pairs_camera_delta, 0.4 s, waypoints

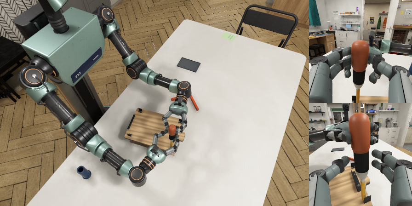R 76 153 947, 62 -66 43, 78 48 -40, 44, tips 0 -31 145, 12 30 147, -12 30 147. L 80 117 915, -31 78 -54, -95 -22 23, 27, tips 0 21 144, 12 -23 146, -12 -23 146. Base. Camera 1088, -5 -56 -83

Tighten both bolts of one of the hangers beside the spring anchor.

R: position x=+0 y=-2 z=-4 rotation rx=+0.2 ry=+1.6 rz=+2.6 grip=+1 thumb thumb_x=+0 thumb_y=+0 thumb_z=+0 index index_x=+0 index_y=+0 index_z=+0 middle middle_x=+0 middle_y=+1 middle_z=+0 | L: position x=+1 y=-3 z=-4 rotation rx=+0.3 ry=+1.9 rz=+3.0 grip=-15 thumb thumb_x=+0 thumb_y=-31 thumb_z=-16 index index_x=+0 index_y=+25 index_z=-10 middle middle_x=+0 middle_y=+25 middle_z=-10 | base forward=+0 left=+0 turn_left=+0.0
